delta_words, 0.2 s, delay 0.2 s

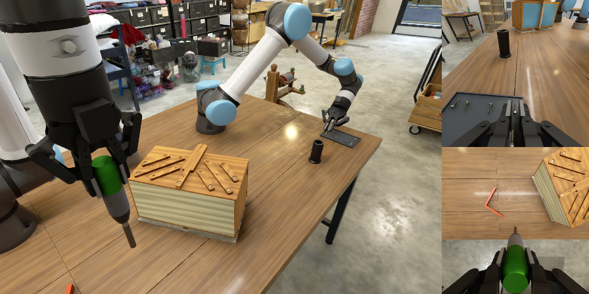R -164 224 262, 1 100 0, 70 0 72, 31. L 479 584 994, -56 52 -64, -76 0 65, 10. Camera 619, -1 57 82, 100 3 0

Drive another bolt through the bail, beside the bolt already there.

R up 1 close 10 L right 1 down 5 near 4 cw 2
